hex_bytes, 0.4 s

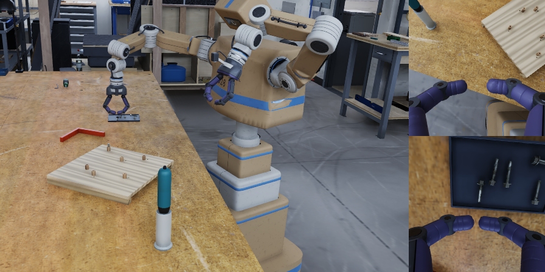R -376 645 1938, -1 100 -1, 98 1 21, 5, tips 0 -12 129, 0 10 129. L 43 383 1308, -44 85 -29, -56 0 83, 23, tips 0 20 130, 0 -19 131. Base. Camera 1440, 2 35 94, 100 -5 0

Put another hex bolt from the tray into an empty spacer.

9308238A37DF801847EB48008008008008008008008057FE800800800D22800800800800800800800800800
